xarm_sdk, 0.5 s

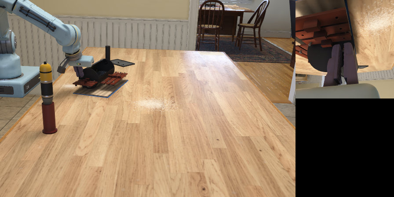R 496 -234 77, 12 36 -93, -97 22 -4, 6. Base. Camera 844 -1648 488, -3 94 -34, 100 4 3
arm.set_servo_cartesian([495.5, -233.8, 77.5, -177.5, 22.1, -101.8])
arm.set_gripper_position(67)
base.move(0.0, 0.0, 0.0)

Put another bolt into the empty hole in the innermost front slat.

arm.set_servo_cartesian([495.4, -232.7, 67.2, -175.0, 21.8, -100.9])
arm.set_gripper_position(43)
